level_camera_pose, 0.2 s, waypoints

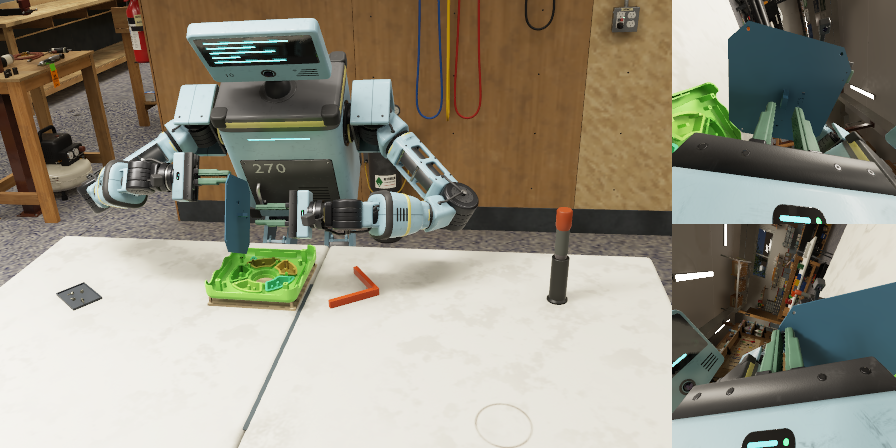R -294 542 1449, 99 0 -15, -7 87 -49, 6. L -221 642 1446, -99 1 15, 7 -86 50, 24. Base. Camera 868, -3 42 91, 100 7 0
R426635612599500485493587451006 L445661612401501515507414550024 B500500500

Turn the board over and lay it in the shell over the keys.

R427635613599499485493587450000 L445660612401501515507414550024 B501500500
